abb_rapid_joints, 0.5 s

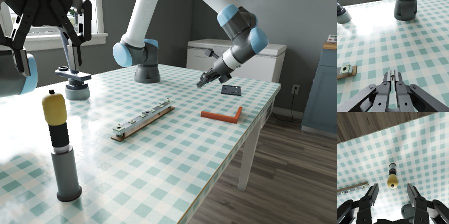R joints -14 -8 108 100 90 1, 508 -392 277, -1 0 -100, -26 -97 0, 63. L joints 3 27 97 77 92 -7, 464 274 88, -72 8 -69, 17 98 -6, 6. Camera 843 -586 342, -49 78 -39, 84 54 3
T_ROB_R: MoveAbsJ [-13.8,-7.8,107.6,99.6,90.1,1.4], vmax, fine, tool0;
T_ROB_R: g_MoveTo 62.5;
T_ROB_L: MoveAbsJ [3.1,26.5,97.1,77.3,92.3,-7.3], vmax, fine, tool0;
T_ROB_L: g_MoveTo 6.3;

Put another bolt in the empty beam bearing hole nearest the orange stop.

T_ROB_R: MoveAbsJ [-13.8,-7.7,107.6,99.5,90.1,1.4], vmax, fine, tool0;
T_ROB_L: MoveAbsJ [11.7,41.4,81.8,53.5,79.7,1.8], vmax, fine, tool0;
T_ROB_L: g_MoveTo 6.0;
